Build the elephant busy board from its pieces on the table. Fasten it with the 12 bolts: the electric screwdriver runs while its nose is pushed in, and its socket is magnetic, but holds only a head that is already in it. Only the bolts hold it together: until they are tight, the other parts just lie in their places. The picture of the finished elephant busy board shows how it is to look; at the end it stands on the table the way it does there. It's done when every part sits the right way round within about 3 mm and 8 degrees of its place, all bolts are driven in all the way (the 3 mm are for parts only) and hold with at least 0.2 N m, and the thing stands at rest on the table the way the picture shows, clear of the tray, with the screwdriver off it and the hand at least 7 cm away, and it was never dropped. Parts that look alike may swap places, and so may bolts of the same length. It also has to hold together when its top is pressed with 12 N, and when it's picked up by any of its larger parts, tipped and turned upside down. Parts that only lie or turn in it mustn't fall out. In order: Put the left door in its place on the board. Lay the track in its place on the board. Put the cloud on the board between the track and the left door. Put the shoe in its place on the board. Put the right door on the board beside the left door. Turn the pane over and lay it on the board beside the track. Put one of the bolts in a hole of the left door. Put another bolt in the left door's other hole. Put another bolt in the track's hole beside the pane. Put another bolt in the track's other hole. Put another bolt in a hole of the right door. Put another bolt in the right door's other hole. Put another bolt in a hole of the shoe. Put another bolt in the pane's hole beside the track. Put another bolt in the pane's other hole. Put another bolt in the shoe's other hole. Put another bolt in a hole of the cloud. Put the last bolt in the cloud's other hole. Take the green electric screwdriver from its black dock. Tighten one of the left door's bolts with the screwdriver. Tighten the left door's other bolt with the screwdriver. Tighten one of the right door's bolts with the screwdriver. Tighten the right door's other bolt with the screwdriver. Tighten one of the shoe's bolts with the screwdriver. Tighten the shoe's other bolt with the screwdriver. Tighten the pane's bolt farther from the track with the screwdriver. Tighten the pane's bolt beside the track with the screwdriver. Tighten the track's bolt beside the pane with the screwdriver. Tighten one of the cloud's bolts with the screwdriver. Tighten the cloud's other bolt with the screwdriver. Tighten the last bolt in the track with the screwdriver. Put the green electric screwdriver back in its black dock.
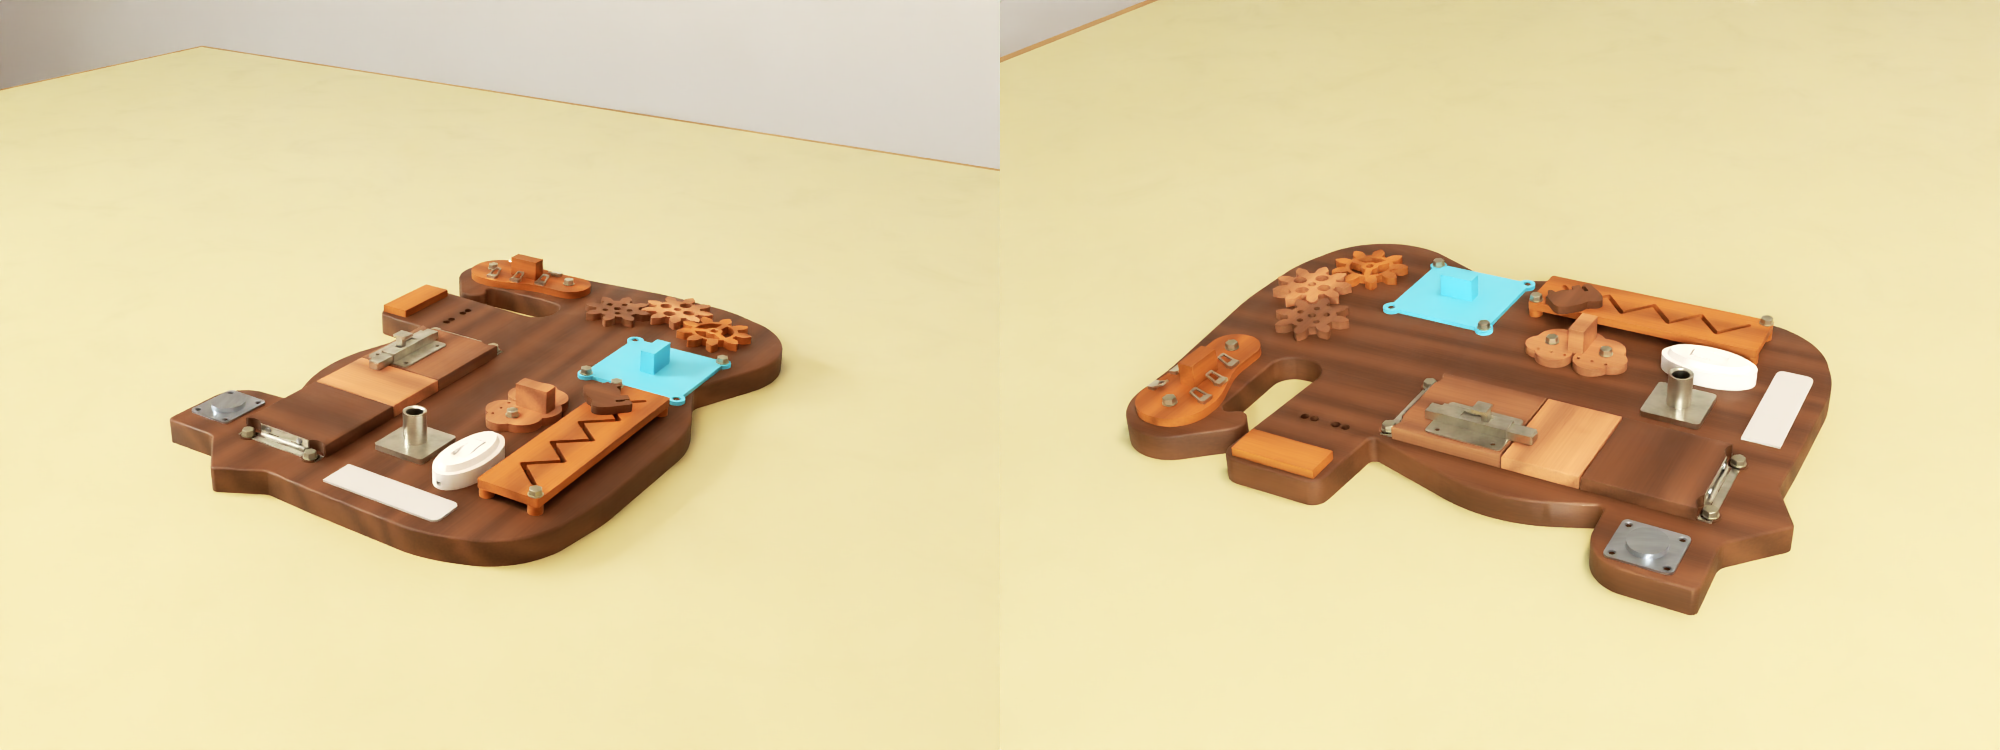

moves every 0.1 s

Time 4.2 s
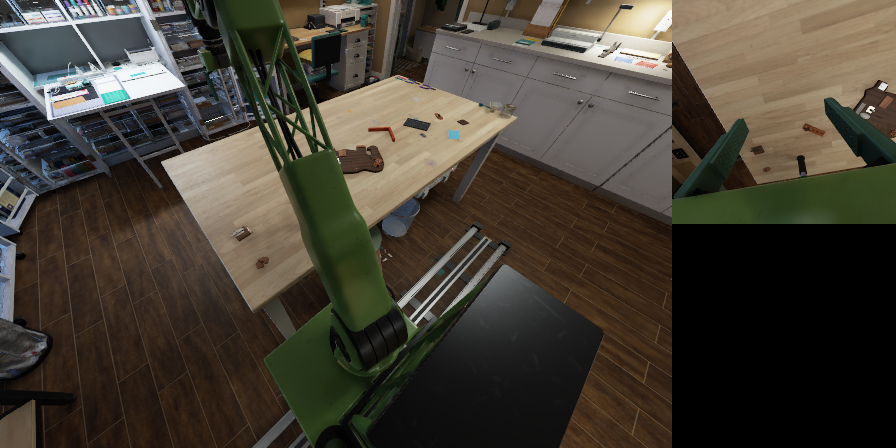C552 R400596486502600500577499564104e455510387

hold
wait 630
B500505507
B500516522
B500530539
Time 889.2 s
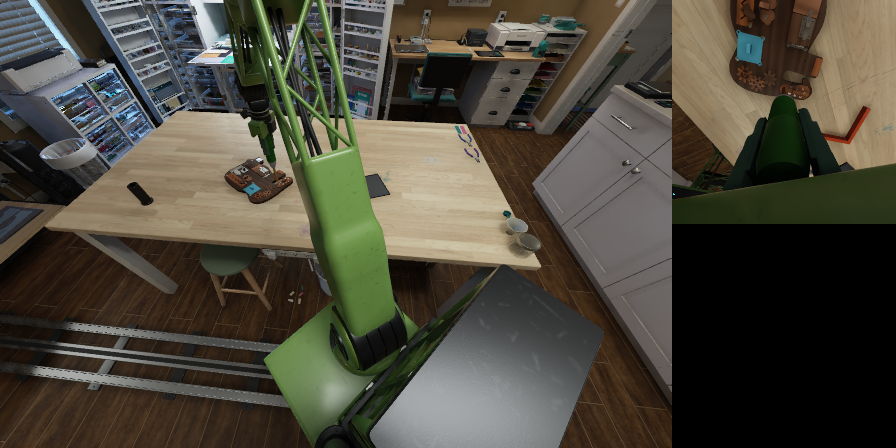C552 R434635448500600501527499596037e472492370

hold
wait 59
R501500499
R505504498
R506506498
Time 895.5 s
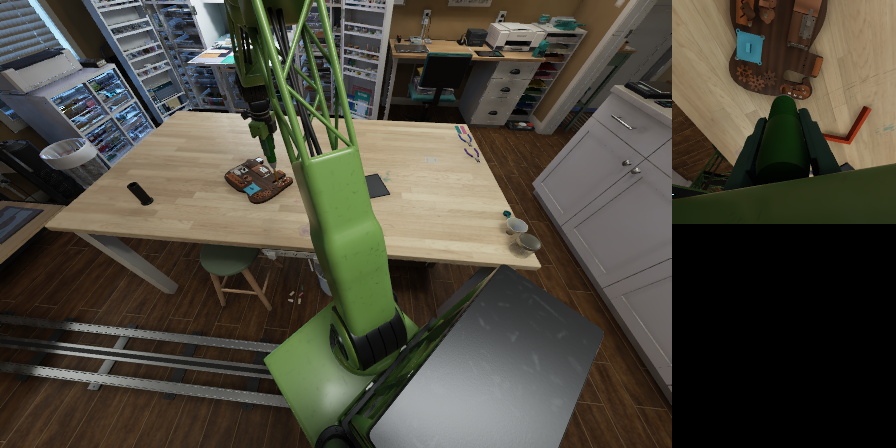C552 R435636448500600501527499596037e472493371

R504505499
R501503499
R500502500
R500501500
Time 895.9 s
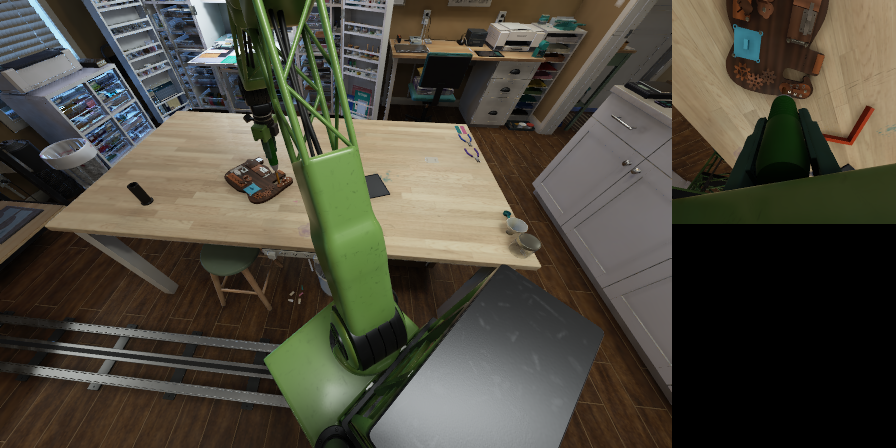C552 R436638447500600501527499596037e472493372

R500501500
R500501500
hold
R500501500
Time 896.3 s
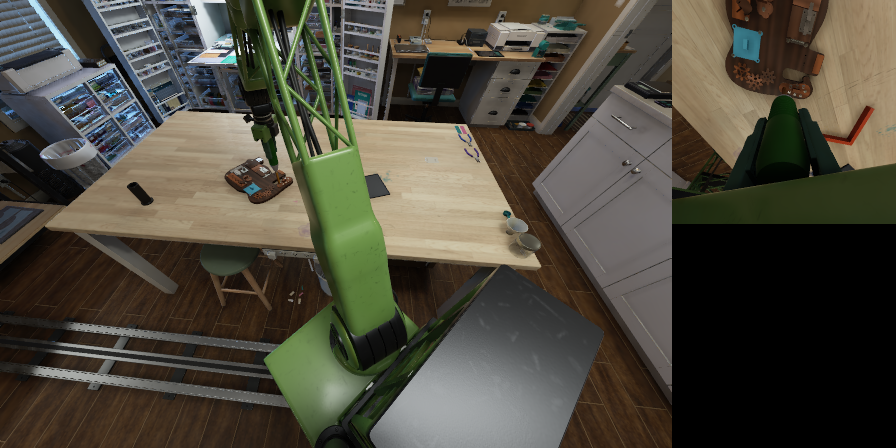C552 R436638447500600501527498596037e472493372

hold
hold
hold
hold
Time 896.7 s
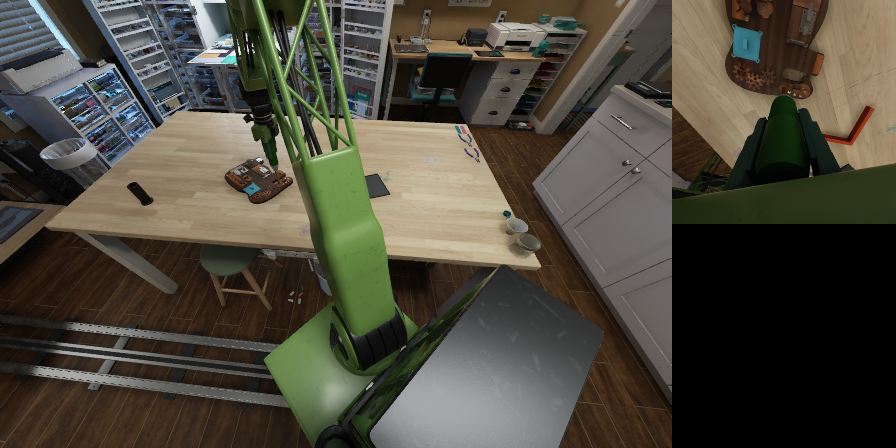C552 R436638447500600502527498596037e472493372

hold
hold
hold
hold
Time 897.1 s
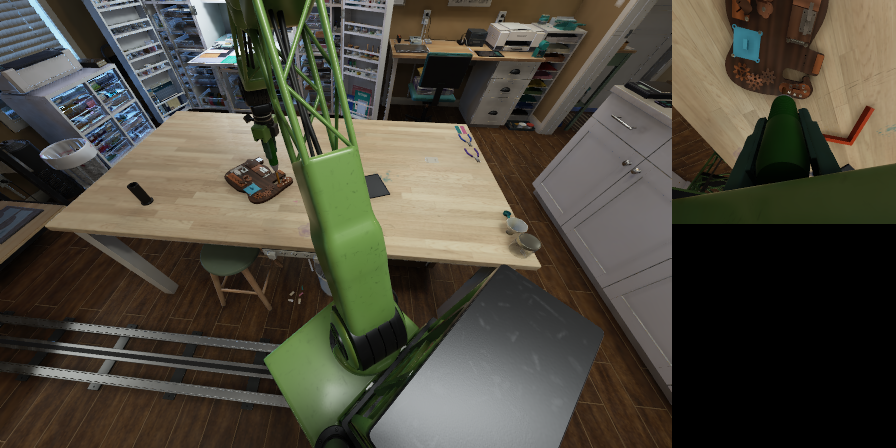C552 R436638447500600502527498596037e472493372

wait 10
R500501500
R500503500
R500504500
R500504500
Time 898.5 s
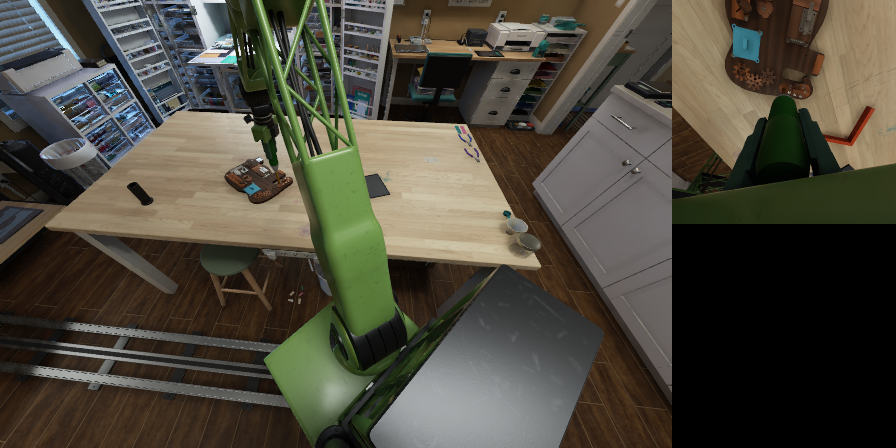C552 R436639447500600502527498596037e472493372

R500504500
R499504500
R499504500
R500504500
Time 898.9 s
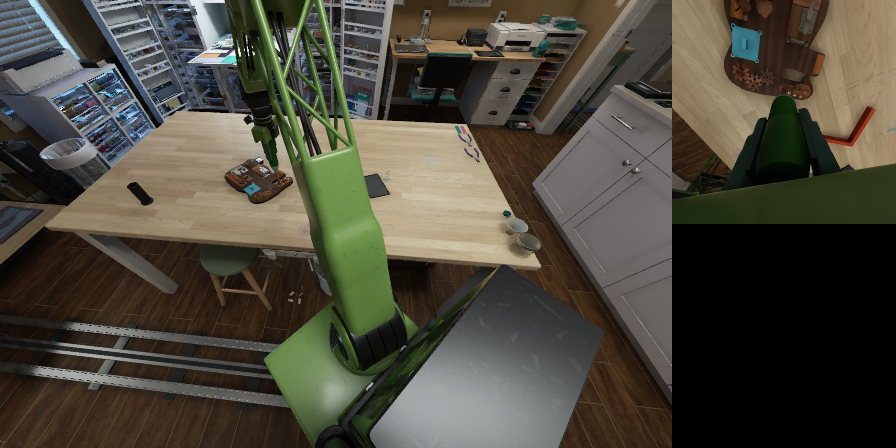C552 R436640447501600502527498596037e472494373

R500504500
R500504500
R499505500
hold
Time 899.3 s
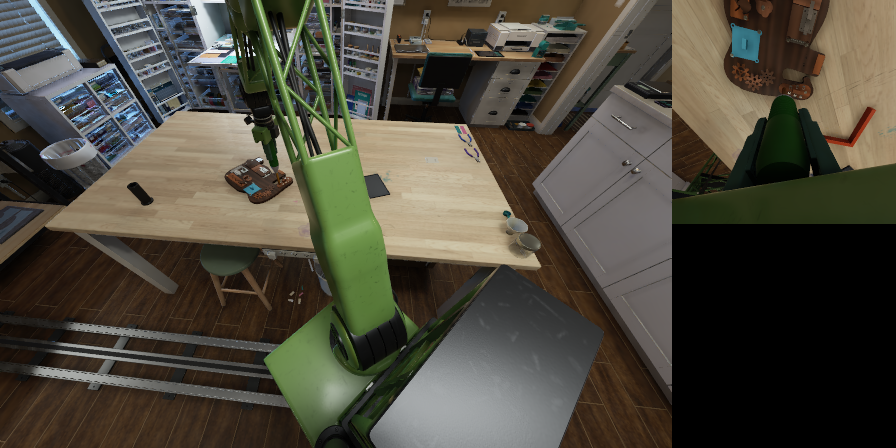C552 R436640447500600502527498596037e472494373

R500505500
R500505500
hold
R500505500
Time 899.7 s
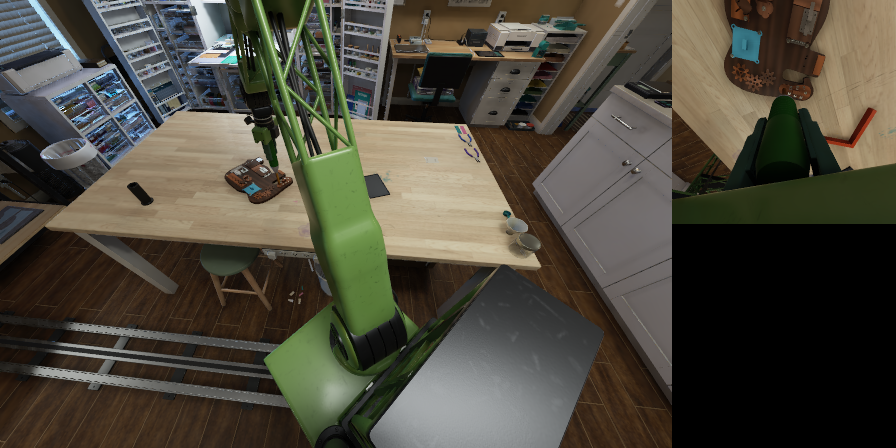C552 R436640448500600501527499596037e472494373

R500506500
hold
hold
hold
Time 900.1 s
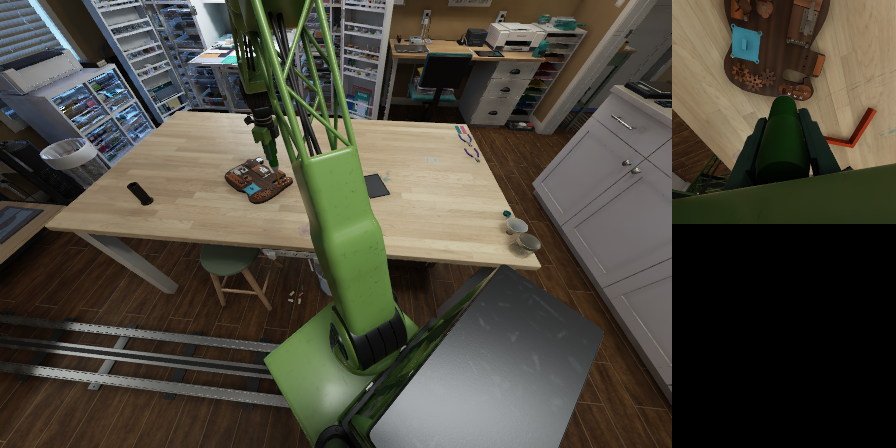C552 R436640448500600501527499596037e472494373

hold
hold
R501506500
hold
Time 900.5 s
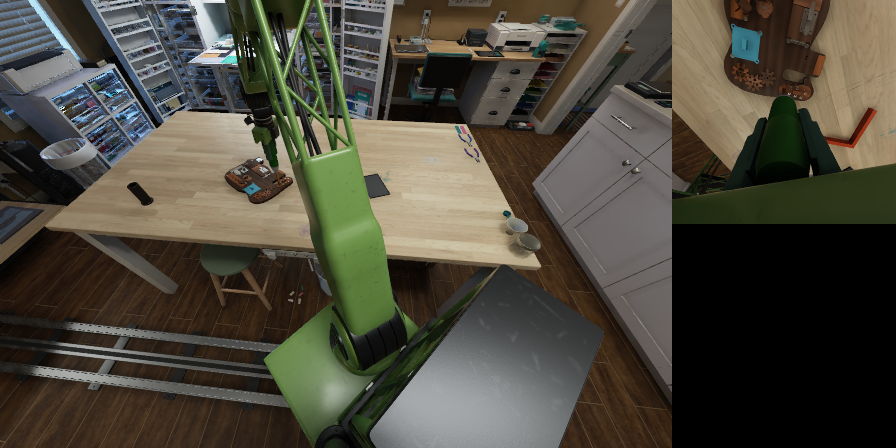C552 R436640448500600502527499596037e472494373

hold
hold
R500506500
hold
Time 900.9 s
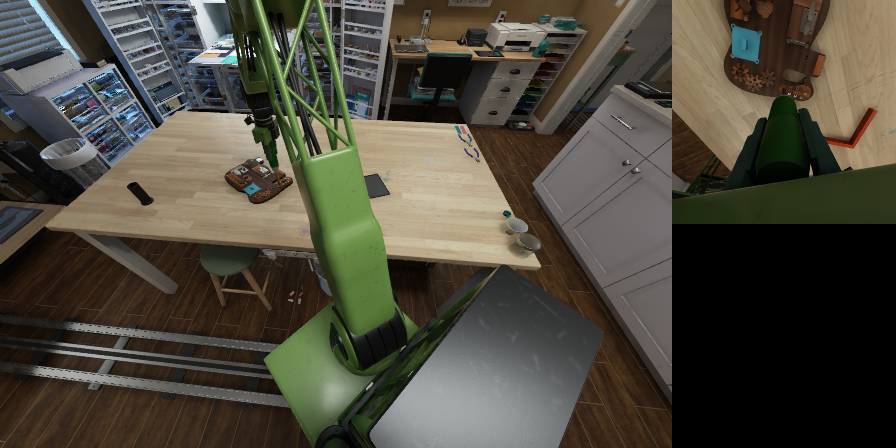C552 R436641448500600502527499596037e472494373

hold
hold
hold
R500506500
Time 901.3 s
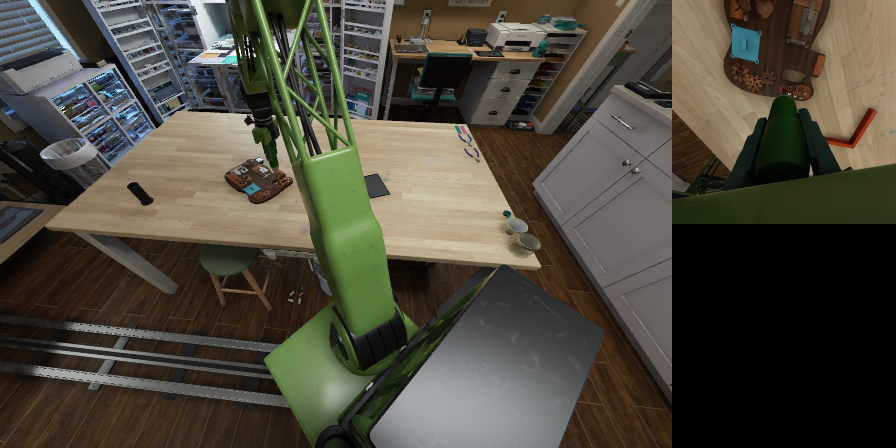C552 R436641448500600502527499596037e472494373

hold
hold
hold
R501506500
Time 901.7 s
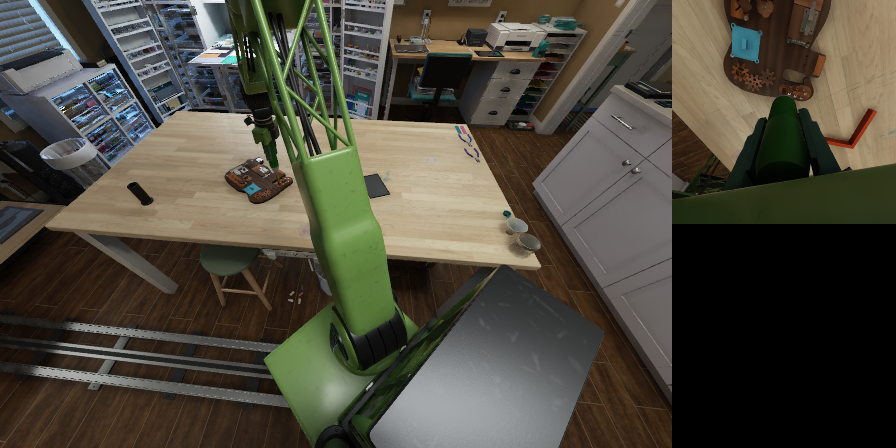C552 R436641448500600502526499597037e471494374

hold
hold
hold
hold
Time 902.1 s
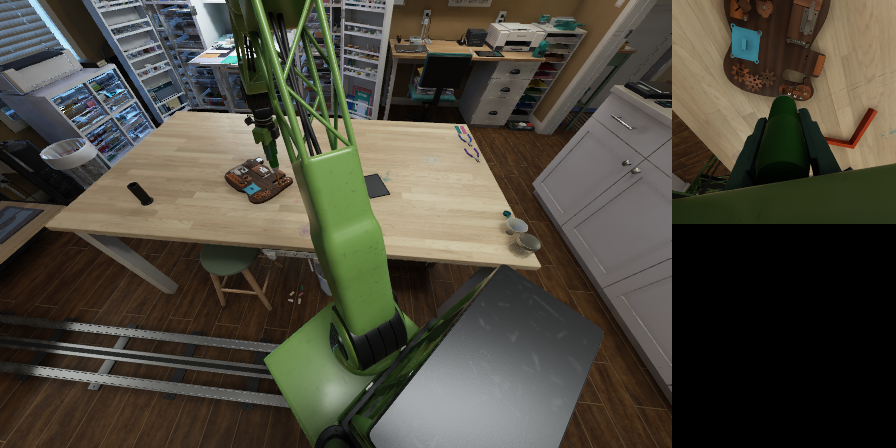C552 R436641448499600502527499596037e472494374

hold
hold
R500505500
R500495500500497499500
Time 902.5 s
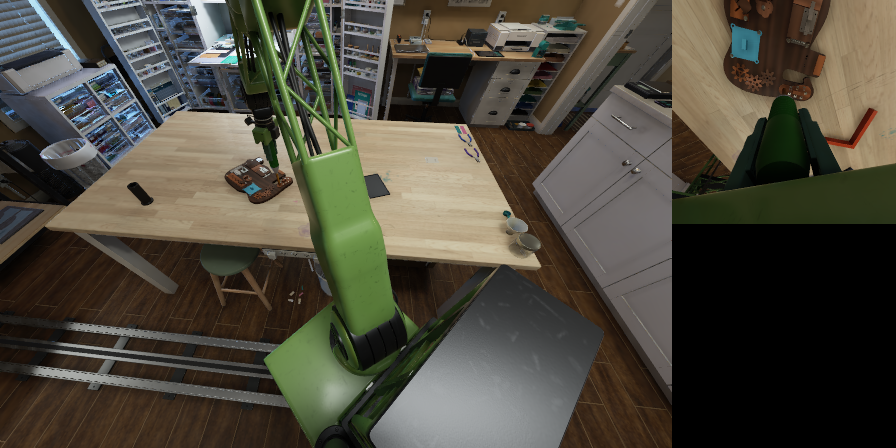C552 R436641448500600502527499596037e472494373

R500484500500495499500
R501480500500496500500
R500482500
R500490500
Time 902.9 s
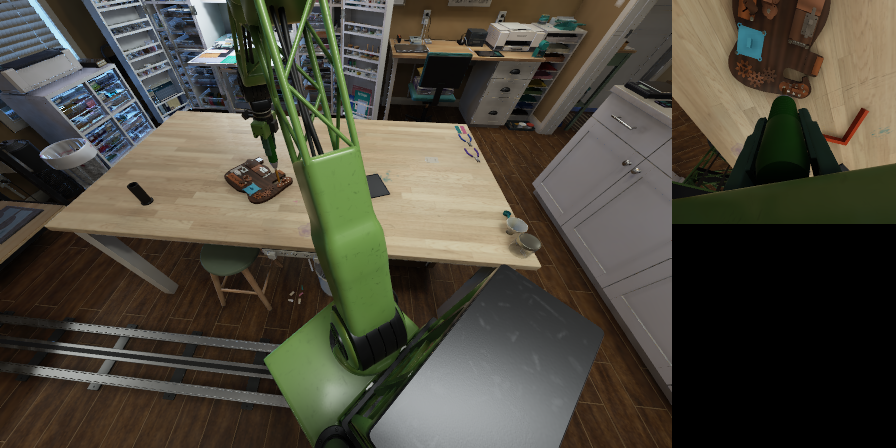C552 R436634447500600501522499598037e473492370

hold
hold
hold
hold
